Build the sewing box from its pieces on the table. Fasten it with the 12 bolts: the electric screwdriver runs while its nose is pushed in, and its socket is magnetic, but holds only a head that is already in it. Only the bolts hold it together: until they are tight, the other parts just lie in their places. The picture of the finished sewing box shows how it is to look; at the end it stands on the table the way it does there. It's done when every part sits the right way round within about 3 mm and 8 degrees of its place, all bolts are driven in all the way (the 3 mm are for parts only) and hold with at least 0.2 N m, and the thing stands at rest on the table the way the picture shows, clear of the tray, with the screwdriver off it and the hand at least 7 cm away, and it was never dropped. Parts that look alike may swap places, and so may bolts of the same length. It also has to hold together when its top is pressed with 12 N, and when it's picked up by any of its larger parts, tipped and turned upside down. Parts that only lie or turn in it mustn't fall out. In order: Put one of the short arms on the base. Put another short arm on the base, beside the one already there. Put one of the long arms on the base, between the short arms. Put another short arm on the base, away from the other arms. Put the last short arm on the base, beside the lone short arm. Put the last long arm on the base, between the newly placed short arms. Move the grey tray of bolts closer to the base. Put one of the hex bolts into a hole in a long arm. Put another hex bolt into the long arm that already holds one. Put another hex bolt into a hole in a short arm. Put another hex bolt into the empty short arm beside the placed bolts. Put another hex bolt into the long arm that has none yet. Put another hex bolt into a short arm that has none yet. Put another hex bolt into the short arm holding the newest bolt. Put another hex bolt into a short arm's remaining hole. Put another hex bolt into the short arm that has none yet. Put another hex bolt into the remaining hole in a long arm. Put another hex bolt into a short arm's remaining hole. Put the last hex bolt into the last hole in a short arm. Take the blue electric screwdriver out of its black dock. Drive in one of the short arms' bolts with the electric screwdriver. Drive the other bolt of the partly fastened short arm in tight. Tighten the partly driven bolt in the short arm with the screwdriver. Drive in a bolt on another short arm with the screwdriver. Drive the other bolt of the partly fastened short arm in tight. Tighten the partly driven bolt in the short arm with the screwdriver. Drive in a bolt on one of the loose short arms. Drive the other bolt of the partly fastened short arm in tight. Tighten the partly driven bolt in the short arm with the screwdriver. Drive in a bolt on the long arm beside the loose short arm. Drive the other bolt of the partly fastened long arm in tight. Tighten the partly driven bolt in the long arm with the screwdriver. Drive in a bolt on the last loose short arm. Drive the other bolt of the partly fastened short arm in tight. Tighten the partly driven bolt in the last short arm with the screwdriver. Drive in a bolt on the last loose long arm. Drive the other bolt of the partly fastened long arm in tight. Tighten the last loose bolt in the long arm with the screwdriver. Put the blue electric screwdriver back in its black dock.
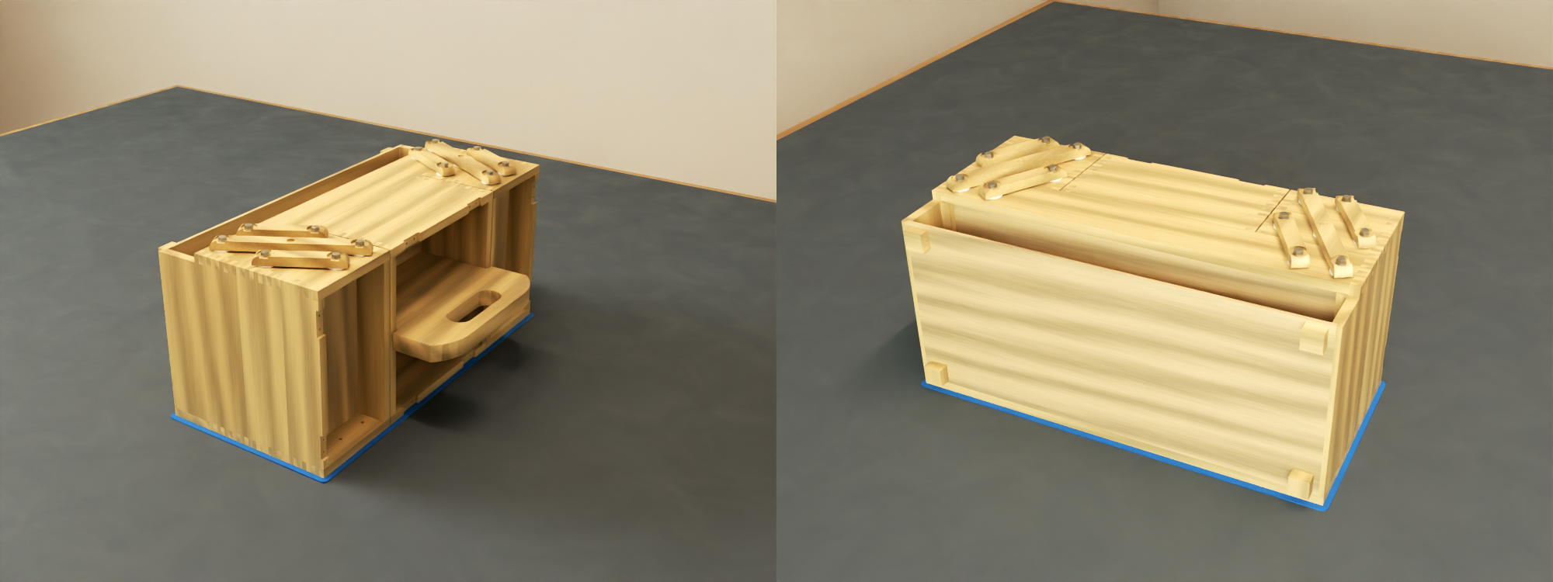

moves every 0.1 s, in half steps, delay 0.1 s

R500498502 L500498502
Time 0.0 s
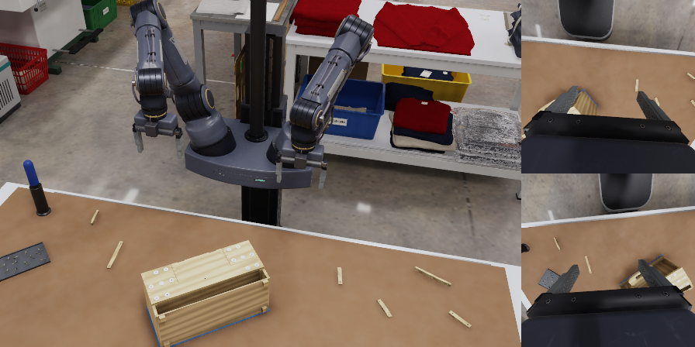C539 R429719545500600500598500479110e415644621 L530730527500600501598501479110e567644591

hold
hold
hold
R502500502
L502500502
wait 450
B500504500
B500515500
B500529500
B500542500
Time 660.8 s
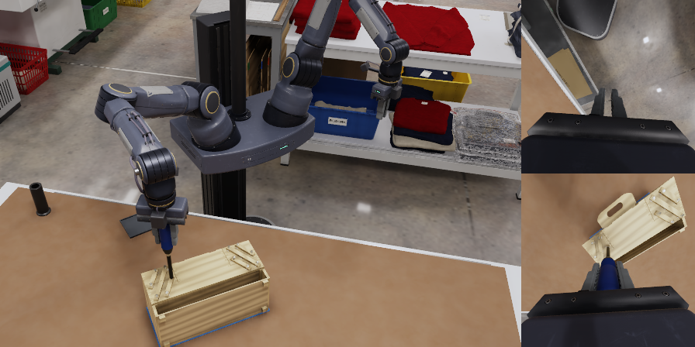C539 R445725463500600501600500491030e407669531 L602722607499600500567501574011e563622661

R500508502
hold
hold
hold
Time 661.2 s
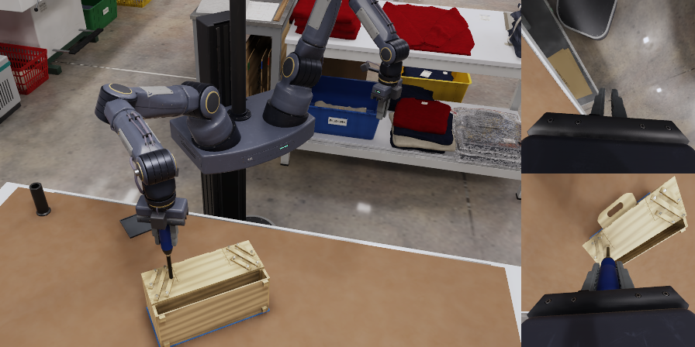C539 R445726463499600501600501490030e408669531 L602722607499600500567501574011e563622661

hold
hold
hold
hold
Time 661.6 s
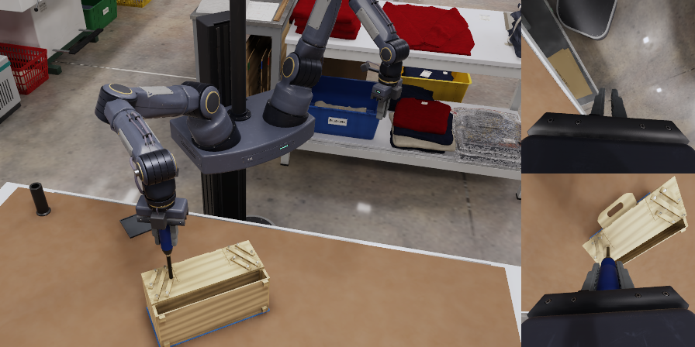C539 R445726463499600501600501490030e408669531 L602722607499600500567501574011e563622661

hold
hold
R500506502
hold
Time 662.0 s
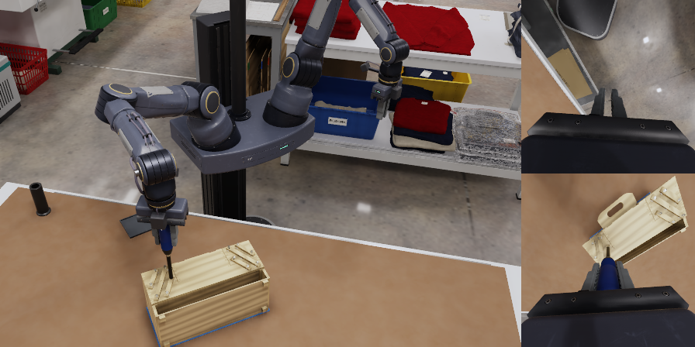C539 R445726463500600501600501490030e408669531 L602722607499600500567501574011e563622661

hold
hold
hold
hold
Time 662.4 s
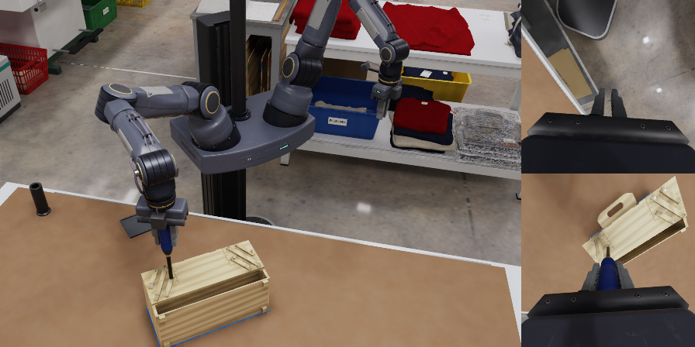C539 R445726463500600501600500490030e408669531 L602722607499600500567501574011e563622661

R502506502
hold
hold
R500506502
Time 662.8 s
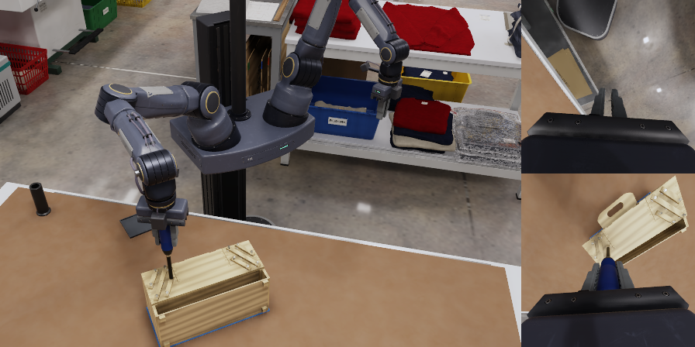C539 R445726463499600501600501490030e408669531 L602722607499600500567501574011e563622661

hold
hold
hold
R500502502
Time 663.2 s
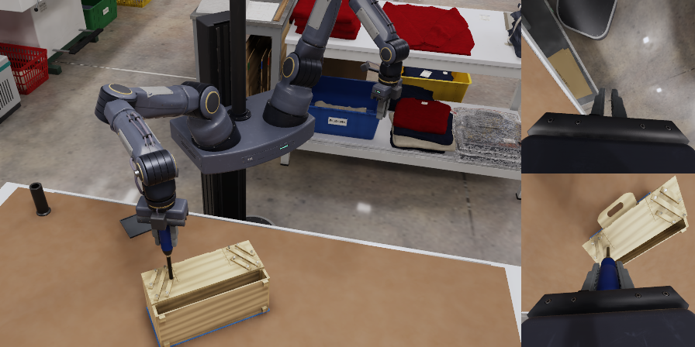C539 R445726463500600501600501490030e408669531 L602722607499600500567501574011e563622661

R500498502
R500494502
hold
hold
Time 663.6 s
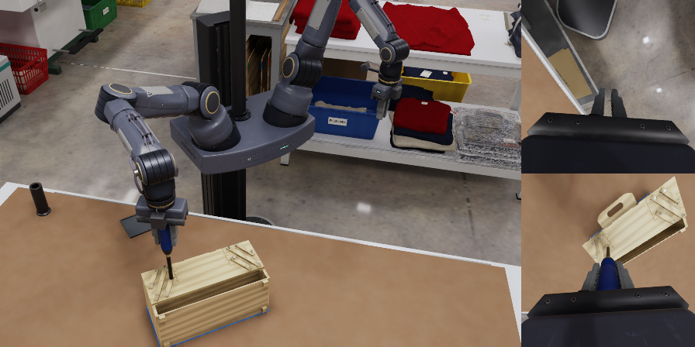C539 R445726463500600501600500490030e408669531 L602722607499600500567501574011e563622661

hold
hold
hold
hold
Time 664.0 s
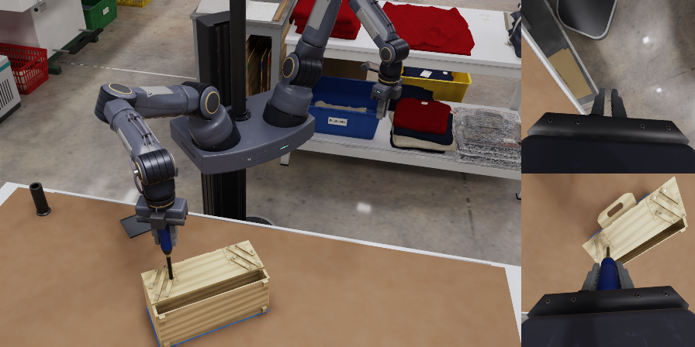C539 R445726463500600501600500490030e407669531 L602722607499600500567501574011e563622661

hold
hold
hold
hold
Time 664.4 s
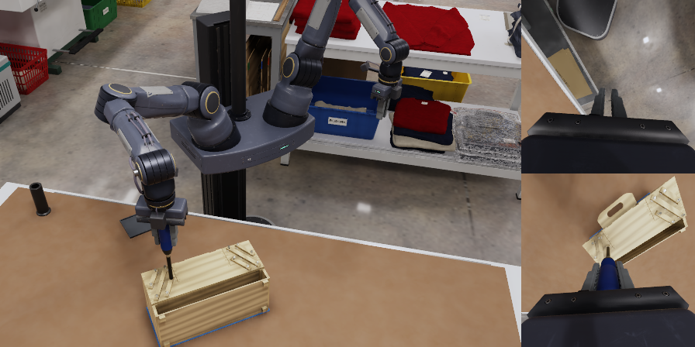C539 R445726463500600501600500490030e407669531 L602722607499600500567501574011e563622661

hold
hold
hold
hold
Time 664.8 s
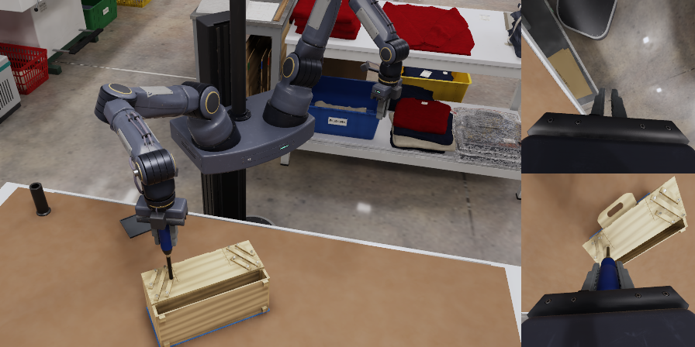C539 R445726463500600501600500490030e407669531 L602722607499600500567501574011e563622661

R502496502
R502490502e498504500
R500482502
R500472498
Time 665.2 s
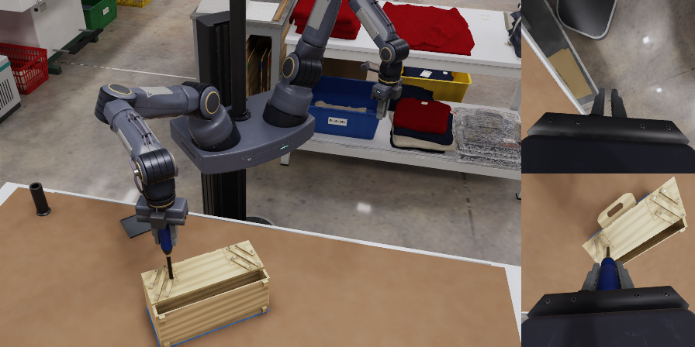C539 R445724463500600501600500491030e407669531 L602722607499600500567501574011e563622661

R499472486
R496480467
R494490452
R496496446
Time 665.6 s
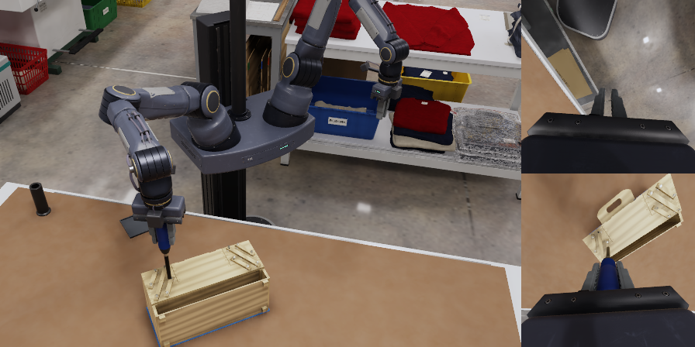C539 R444721456501600501600499490030e413670527 L602722607499600500567501574011e563622661

R495498458
R496496475
R498496489
hold
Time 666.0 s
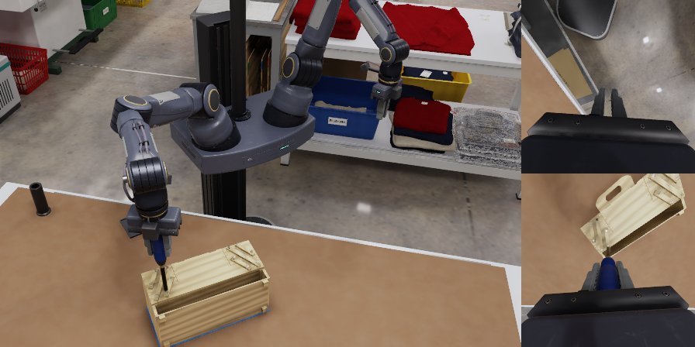C539 R443721449501600501600500490030e419673523 L602722607499600500567501574011e563622661

hold
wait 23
R506496503
R511498504
R515502505
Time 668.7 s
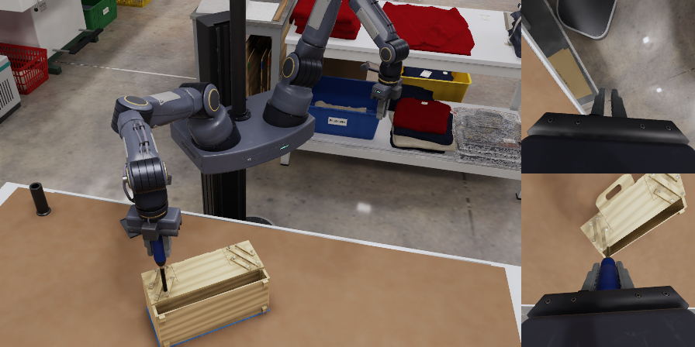C539 R444721449500600501600500490030e420673523 L602722607499600500567501574011e563622661

R513508504
R508512503
R503514505
R499512504
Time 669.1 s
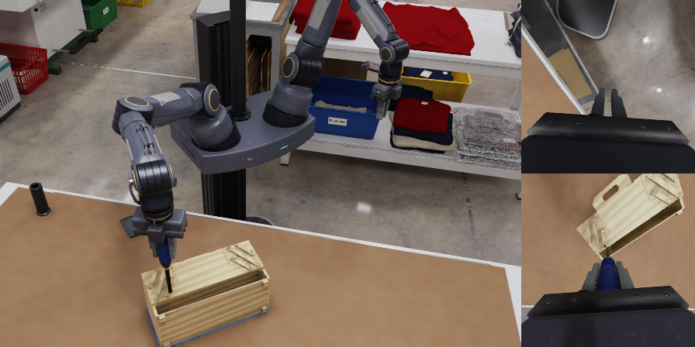C539 R446723449500600501600500490030e419673523 L602722607499600500567501574011e563622661

R499508504e496512497
hold
hold
hold
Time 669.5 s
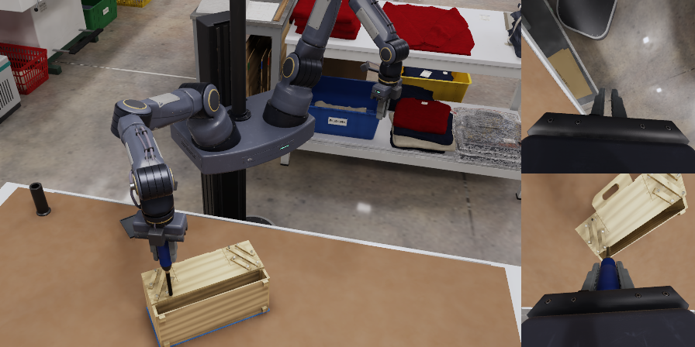C539 R446725450500600501600500491030e419675522 L602722607499600500567501574011e563622661

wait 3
R497496504
R495496505
hold
hold
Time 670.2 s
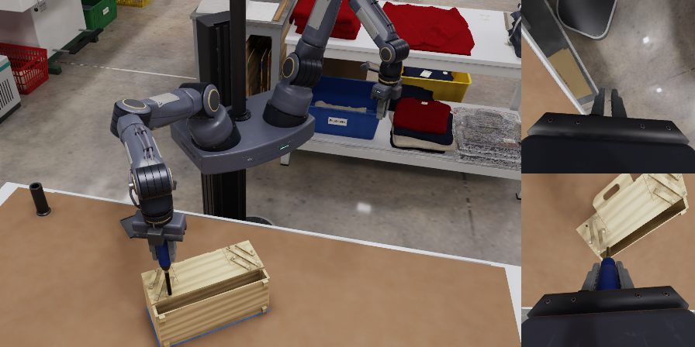C539 R445725450500600501600500490030e418675523 L602722607499600500567501574011e563622661

R499496504
hold
hold
hold
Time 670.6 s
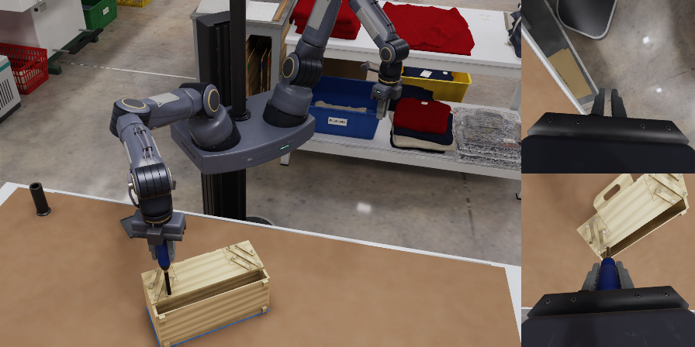C539 R445725450500600501600500490030e418675523 L602722607499600500567501574011e563622661

R502492502
R502488502
R500482502
R497480504
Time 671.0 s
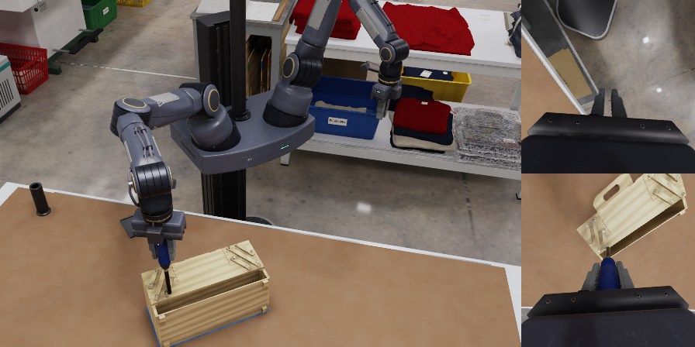C539 R445724450500600501600500490030e418674523 L602722607499600500567501574011e563622661

R493480503
R490484500
R490488498
R494492499
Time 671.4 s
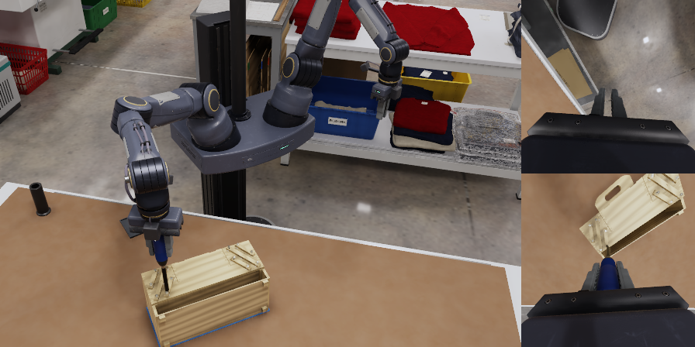C539 R444721450501600501600500490030e419673523 L602722607499600500567501574011e563622661

hold
R500496502
hold
hold
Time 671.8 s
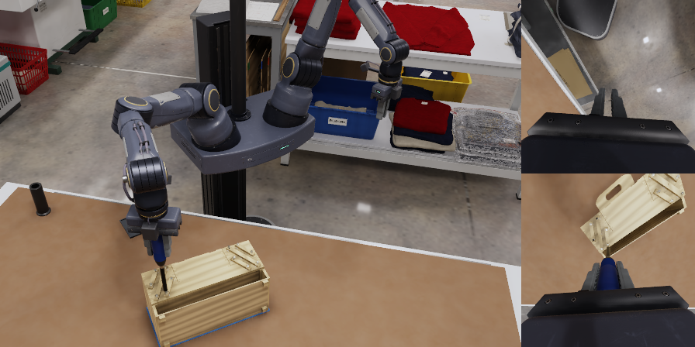C539 R443721449500600501600500490030e419673523 L602722607499600500567501574011e563622661

hold
hold
hold
hold
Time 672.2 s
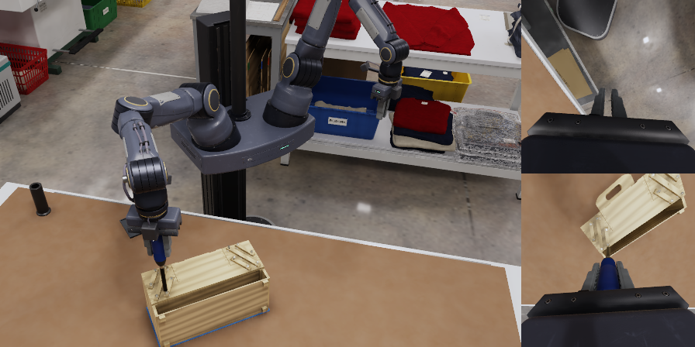C539 R443721449500600501600500490030e419673523 L602722607499600500567501574011e563622661

hold
hold
hold
hold
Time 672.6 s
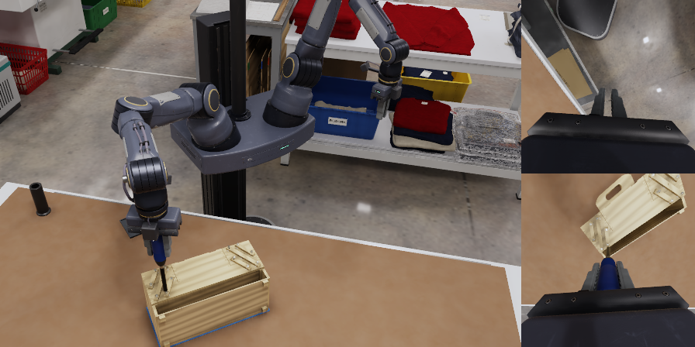C539 R443721449500600501600500490030e419673523 L602722607499600500567501574011e563622661

hold
hold
hold
hold
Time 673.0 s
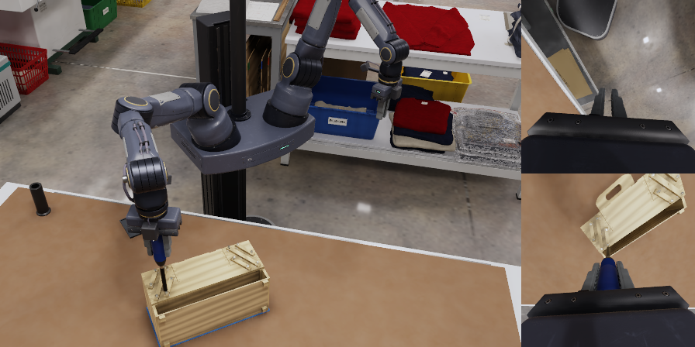C539 R443721449500600501600500490030e419673523 L602722607499600500567501574011e563622661

hold
hold
hold
hold
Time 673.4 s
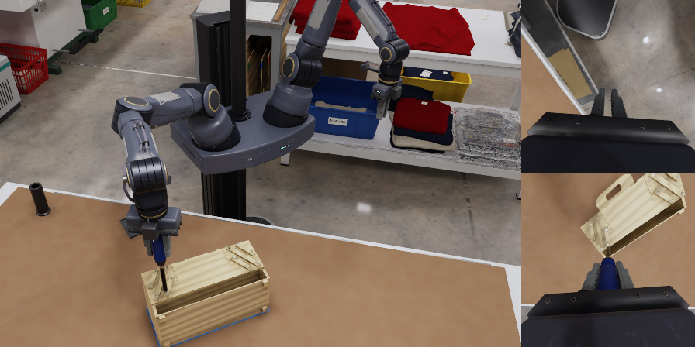C539 R443721449500600501600500490030e419673523 L602722607499600500567501574011e563622661

hold
hold
hold
hold
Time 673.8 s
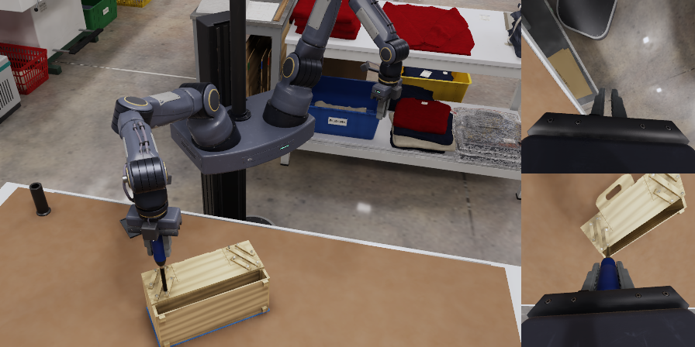C539 R443721449500600501600500490030e419673523 L602722607499600500567501574011e563622661

hold
R499496506498500502500
R500496510495500503500
R505498517489500504500
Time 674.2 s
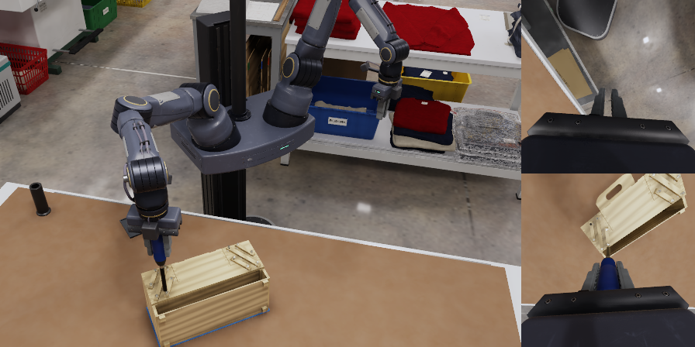C539 R443721450499600499600501491030e418672524 L602722607499600500567501574011e563622661

R509500530480500507500
R511500539476500508500
R510502536479500506500
R507506526485500503500e473488526
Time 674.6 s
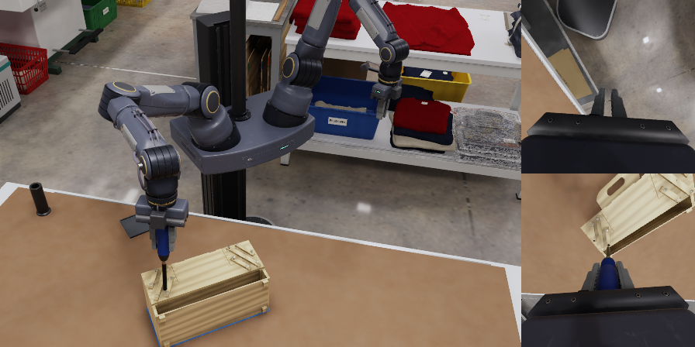C539 R445722456494599484599505490030e409665532 L602722607499600500567501574011e563622661

R504510513
R503510507498500502500
R501506504
R499500504
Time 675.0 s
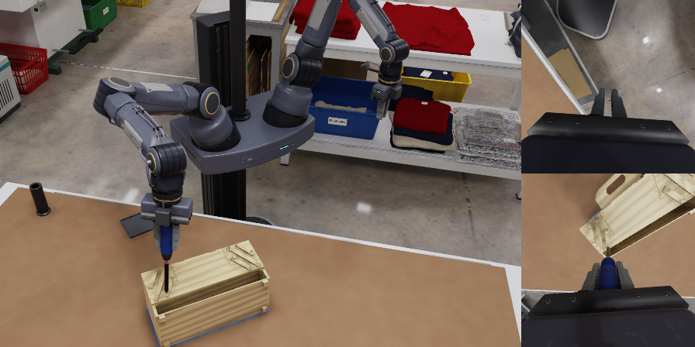C539 R446724458492598481599506490030e407665534 L602722607499600500567501574011e563622661

hold
hold
hold
hold
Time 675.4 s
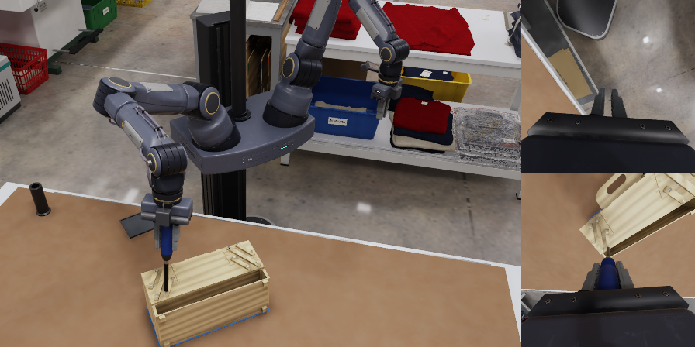C539 R446724458492598481599506490030e407665534 L602722607499600500567501574011e563622661

hold
R502500502
R502502502
R500502502
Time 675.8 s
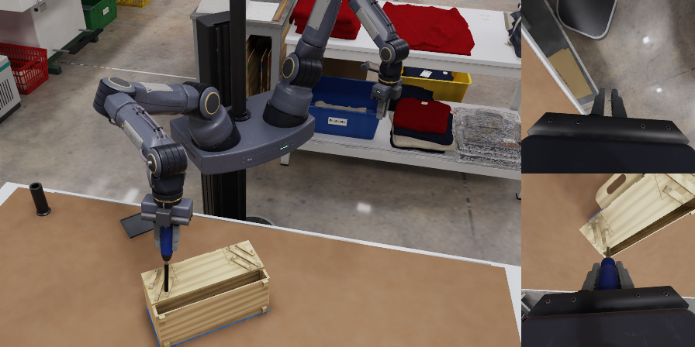C539 R446725458492598481599506490030e407666534 L602722607499600500567501574011e563622661

R499500504500500498500
R500498502
R500498500502500498500
R497496495506500499500
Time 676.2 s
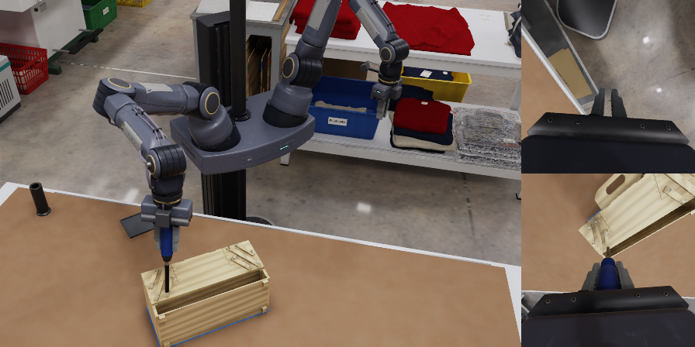C539 R446725457493598482599505490030e407666533 L602722607499600500567501574011e563622661

R496496491511500498500
R495496485513500494500
R495496485515500495500
R493498484515500495500
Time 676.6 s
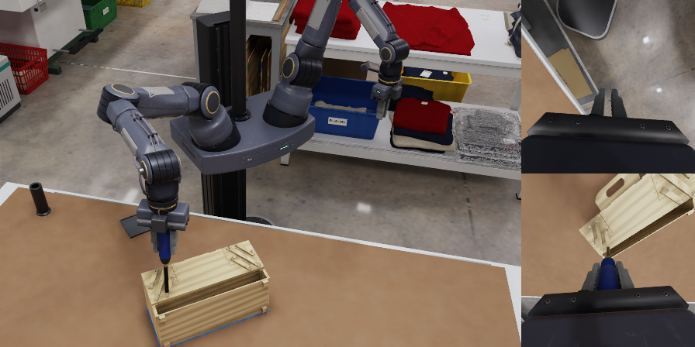C539 R445725454497600492599503490030e411670529 L602722607499600500567501574011e563622661

R494496487513500494500
R496496489509500496500
R497496493507492497500
R498496498504458499500
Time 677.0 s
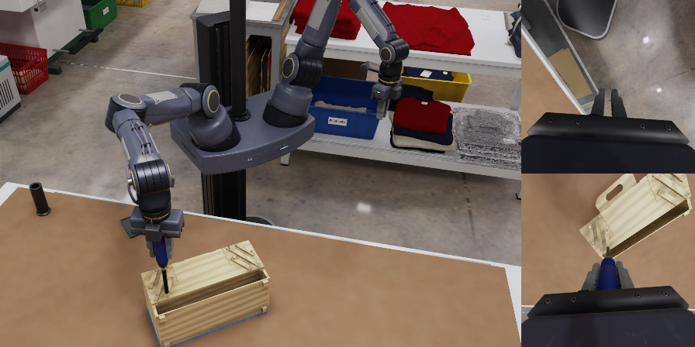C539 R444725451500600500600500493030e416673524 L602722607499600500567501574011e563622661

R500496502500420500500e501510494
R499496504498400500500
R499494504500412500500
R502494502500480500500
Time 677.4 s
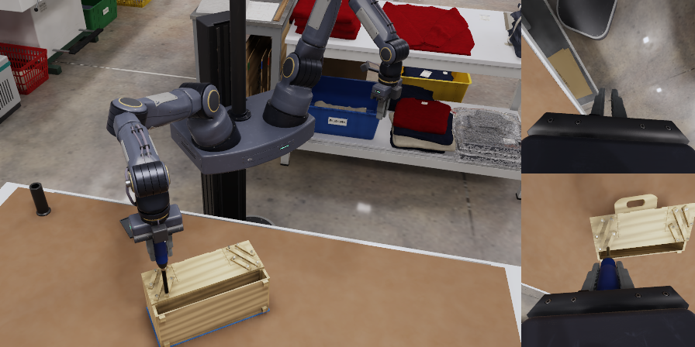C539 R443725451500600500585500552030e416675524 L602722607499600500567501574011e563622661

R502496502500558500500e502500498
R500496502500598500500
R499496504500604500500
R502496502500602500500e502496500
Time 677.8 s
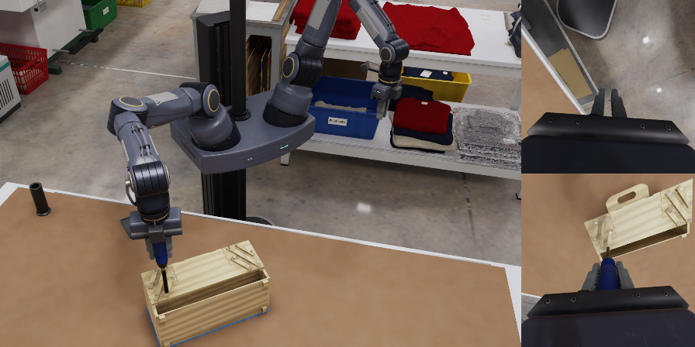C539 R444725451500600501600500500030e416673524 L602722607499600500567501574011e563621661

R502496502498606500500
R500498502500604500500
R499498504500592500500
R501496504500520500500e502504500
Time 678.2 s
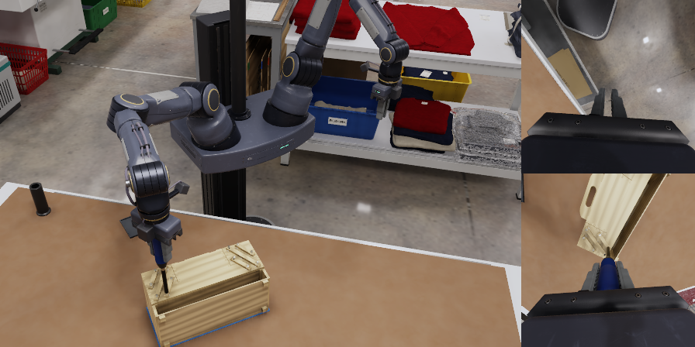C539 R444725451500600501579500438030e416672524 L602722607499600500567501574011e564621661

R499496504498442500500
R500498502500404500500
R500498502500404500500
R502498502500440500500e501510496
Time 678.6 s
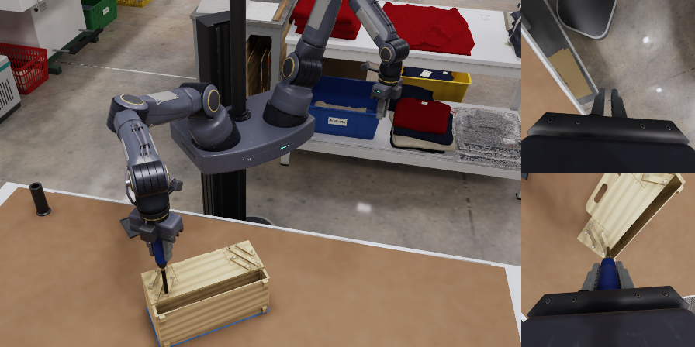C539 R444725451500600501598500481030e416673524 L602722607499600500567501574011e563622661

R502498502500478500500
hold
hold
hold
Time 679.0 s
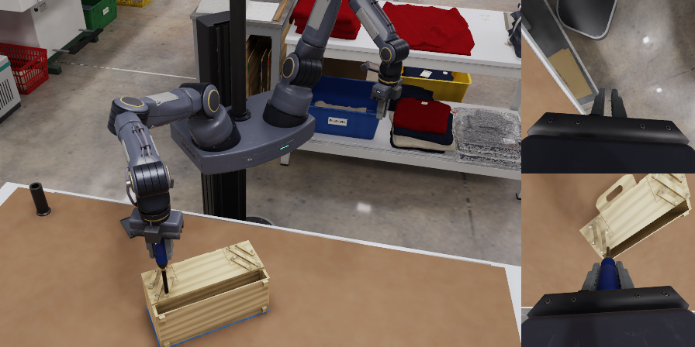C539 R444725451500600501600500490030e416674524 L602722607499600500567501574011e563622661

hold
hold
R502498502
hold
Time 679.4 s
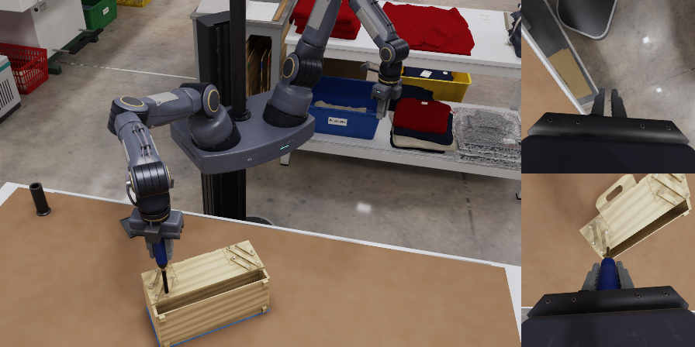C539 R444725451500600501600500490030e417674524 L602722607499600500567501574011e563622661

hold
hold
hold
hold
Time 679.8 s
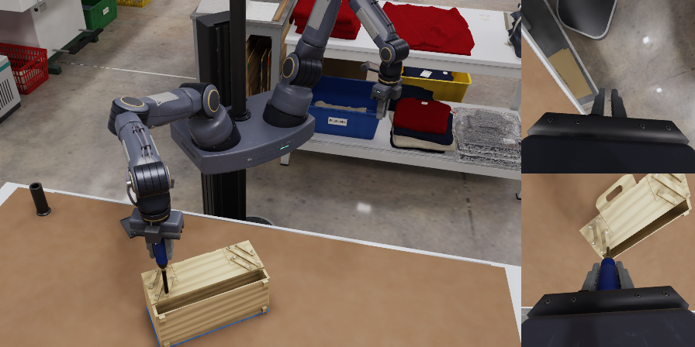C539 R444725451499600501600501490030e417674524 L602722607499600500567501574011e563622661

hold
hold
hold
hold
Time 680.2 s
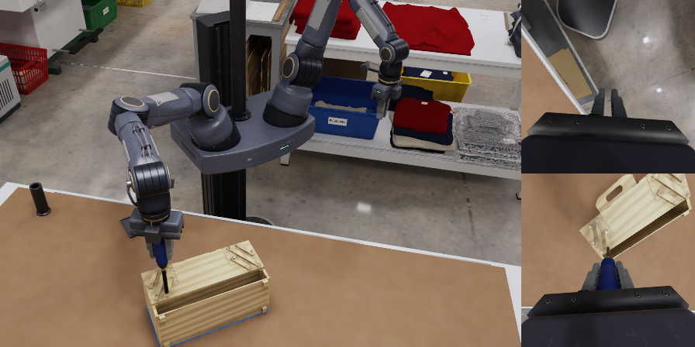C539 R444725451499600501600501490030e417674524 L602722607499600500567501574011e563622661

hold
R502500502
R500502502
R500506502
